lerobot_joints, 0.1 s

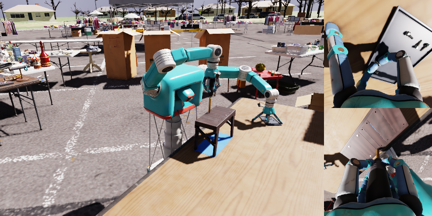R joints 127 51 -84 100 -53 92 64, 386 -100 329, 0 -2 -100, -99 -17 0, 28, tips 0 -20 122, 20 0 123, 0 21 122, -20 0 122. L joints 76 63 -84 75 -85 72 143, 547 393 0, 0 0 -100, -45 90 0, 6, tips 0 10 109, 93 0 111, 0 -10 109, -93 0 111. Torso joints 341. Base. Camera 1070 -1144 722, -67 64 -38, 70 71 -2
{"right_j1.pos": 127.3, "right_j2.pos": 51.0, "right_j3.pos": -84.3, "right_j4.pos": 99.5, "right_j5.pos": -53.2, "right_j6.pos": 92.4, "right_j7.pos": 64.5, "right_grip.pos": 22, "right_thumb_x.pos": 0.0, "right_thumb_y.pos": -20.5, "right_thumb_z.pos": 122.3, "right_index_x.pos": 20.2, "right_index_y.pos": 0.0, "right_index_z.pos": 122.8, "right_middle_x.pos": 0.0, "right_middle_y.pos": 20.6, "right_middle_z.pos": 122.3, "right_ring_x.pos": -20.1, "right_ring_y.pos": 0.0, "right_ring_z.pos": 122.2, "left_j1.pos": 75.8, "left_j2.pos": 63.0, "left_j3.pos": -84.1, "left_j4.pos": 74.6, "left_j5.pos": -84.7, "left_j6.pos": 71.6, "left_j7.pos": 142.9, "left_grip.pos": 5, "left_thumb_x.pos": 0.0, "left_thumb_y.pos": 9.9, "left_thumb_z.pos": 108.9, "left_index_x.pos": 93.1, "left_index_y.pos": 0.0, "left_index_z.pos": 111.4, "left_middle_x.pos": 0.0, "left_middle_y.pos": -9.6, "left_middle_z.pos": 108.9, "left_ring_x.pos": -93.4, "left_ring_y.pos": 0.0, "left_ring_z.pos": 111.1, "t1.pos": 341.4, "forward.pos": 0.0, "left.pos": 0.0, "turn_left.pos": 0.0}

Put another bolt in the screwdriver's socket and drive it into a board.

{"right_j1.pos": 127.1, "right_j2.pos": 51.2, "right_j3.pos": -84.4, "right_j4.pos": 99.9, "right_j5.pos": -53.4, "right_j6.pos": 92.1, "right_j7.pos": 64.6, "right_grip.pos": 10, "right_thumb_x.pos": 1.0, "right_thumb_y.pos": 2.5, "right_thumb_z.pos": 109.3, "right_index_x.pos": -13.8, "right_index_y.pos": 0.0, "right_index_z.pos": 98.8, "right_middle_x.pos": 4.0, "right_middle_y.pos": -11.4, "right_middle_z.pos": 101.2, "right_ring_x.pos": 9.1, "right_ring_y.pos": 0.0, "right_ring_z.pos": 104.1, "left_j1.pos": 75.7, "left_j2.pos": 62.7, "left_j3.pos": -84.2, "left_j4.pos": 74.3, "left_j5.pos": -84.8, "left_j6.pos": 71.5, "left_j7.pos": 142.8, "left_grip.pos": 6, "left_thumb_x.pos": 0.0, "left_thumb_y.pos": 10.9, "left_thumb_z.pos": 109.9, "left_index_x.pos": 93.2, "left_index_y.pos": 0.0, "left_index_z.pos": 111.6, "left_middle_x.pos": 0.0, "left_middle_y.pos": -10.1, "left_middle_z.pos": 109.7, "left_ring_x.pos": -93.8, "left_ring_y.pos": 0.0, "left_ring_z.pos": 111.0, "t1.pos": 341.3, "forward.pos": 0.0, "left.pos": 0.0, "turn_left.pos": 0.0}
